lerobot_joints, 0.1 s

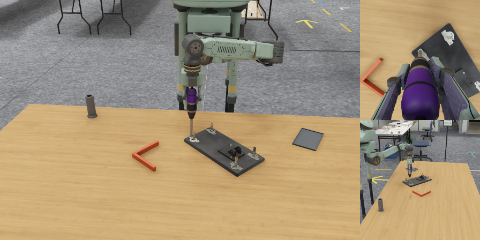R joints -54 101 72 120 -109 -99 -75, 618 -53 169, 1 -1 -100, -10 99 -1, 36. Torso joints 602. Base. Camera 1822 23 788, -86 -9 -50, -10 100 -1
{"j1.pos": -54.4, "j2.pos": 101.4, "j3.pos": 71.7, "j4.pos": 119.6, "j5.pos": -108.8, "j6.pos": -99.2, "j7.pos": -74.5, "grip.pos": 30, "t1.pos": 601.7, "forward.pos": 0.0, "left.pos": 0.0, "turn_left.pos": 0.0}

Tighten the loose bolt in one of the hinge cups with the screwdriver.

{"j1.pos": -54.1, "j2.pos": 101.3, "j3.pos": 72.2, "j4.pos": 119.3, "j5.pos": -108.9, "j6.pos": -99.4, "j7.pos": -74.4, "grip.pos": 17, "t1.pos": 601.5, "forward.pos": 0.0, "left.pos": 0.0, "turn_left.pos": 0.0}
